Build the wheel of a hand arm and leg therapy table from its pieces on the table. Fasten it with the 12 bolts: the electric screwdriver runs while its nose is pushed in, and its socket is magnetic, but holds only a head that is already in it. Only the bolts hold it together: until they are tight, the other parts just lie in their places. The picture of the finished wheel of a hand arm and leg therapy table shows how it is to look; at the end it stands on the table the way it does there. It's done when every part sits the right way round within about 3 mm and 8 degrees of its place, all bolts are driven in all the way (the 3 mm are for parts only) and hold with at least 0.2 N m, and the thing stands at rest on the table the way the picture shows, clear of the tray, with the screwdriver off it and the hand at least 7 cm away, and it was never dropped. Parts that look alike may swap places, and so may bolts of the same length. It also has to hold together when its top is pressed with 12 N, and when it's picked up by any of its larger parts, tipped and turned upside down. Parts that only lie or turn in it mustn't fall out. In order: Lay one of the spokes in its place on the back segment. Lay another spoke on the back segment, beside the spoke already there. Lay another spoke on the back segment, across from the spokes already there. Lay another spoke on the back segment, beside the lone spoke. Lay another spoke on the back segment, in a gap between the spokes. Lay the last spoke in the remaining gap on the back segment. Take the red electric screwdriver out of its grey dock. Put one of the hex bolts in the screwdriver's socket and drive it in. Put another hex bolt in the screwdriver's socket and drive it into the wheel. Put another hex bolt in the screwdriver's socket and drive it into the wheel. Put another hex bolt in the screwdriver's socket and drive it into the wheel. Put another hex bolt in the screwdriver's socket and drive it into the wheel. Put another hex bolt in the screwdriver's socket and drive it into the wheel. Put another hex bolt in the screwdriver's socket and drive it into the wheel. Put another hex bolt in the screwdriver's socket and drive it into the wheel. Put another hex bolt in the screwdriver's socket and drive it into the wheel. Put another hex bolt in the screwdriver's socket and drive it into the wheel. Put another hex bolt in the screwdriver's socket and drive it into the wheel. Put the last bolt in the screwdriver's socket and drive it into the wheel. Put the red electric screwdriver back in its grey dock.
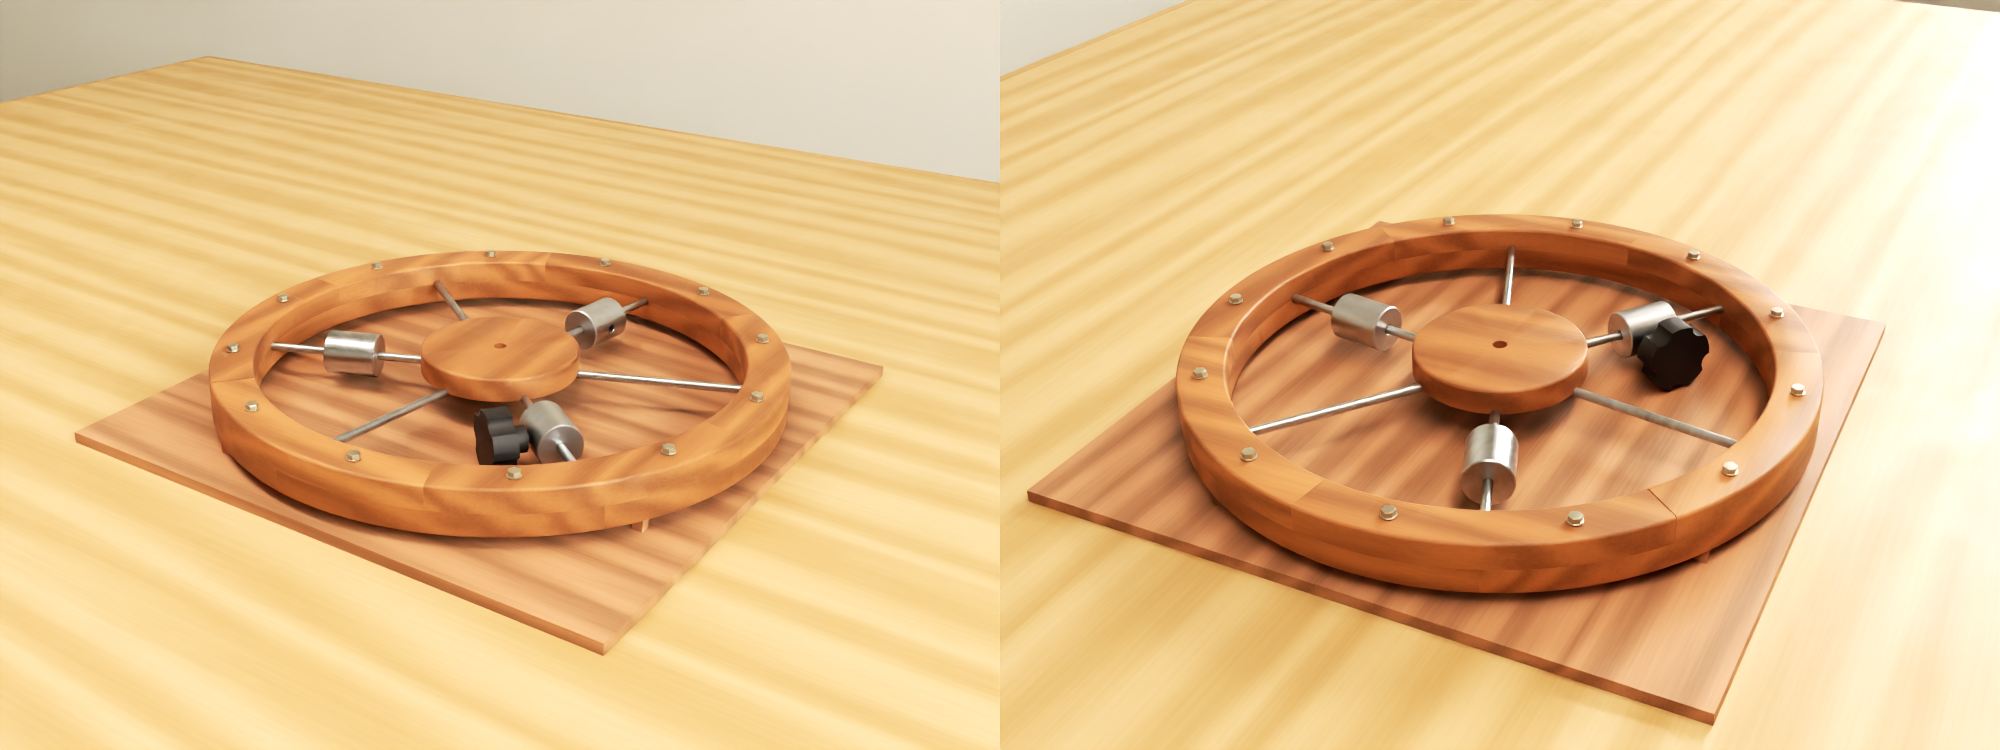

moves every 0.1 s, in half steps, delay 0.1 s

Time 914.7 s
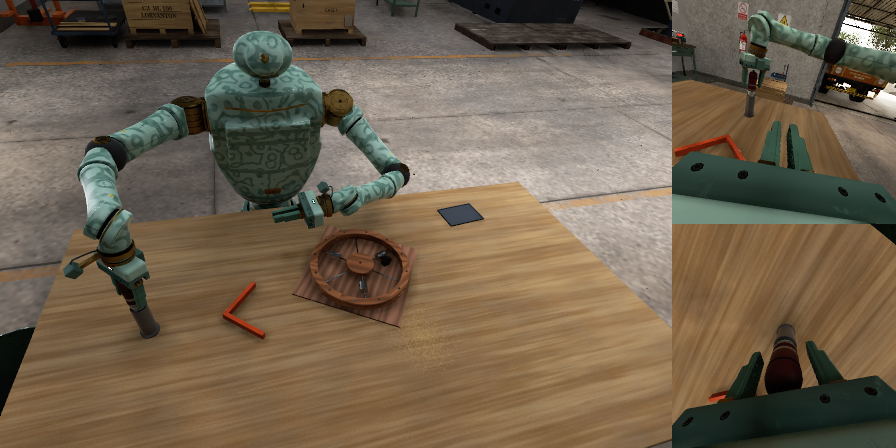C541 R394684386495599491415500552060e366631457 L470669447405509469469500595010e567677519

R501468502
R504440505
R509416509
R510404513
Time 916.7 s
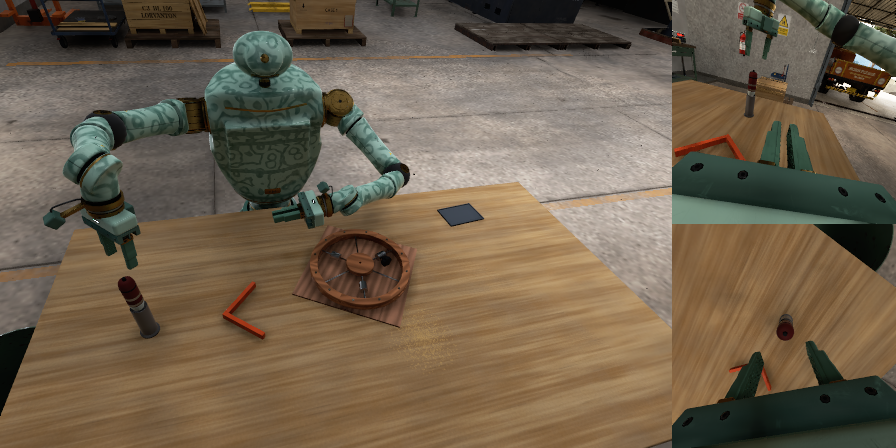C541 R397653389495599491415501552060e370615459 L470669447405509469469500595010e567677519

done
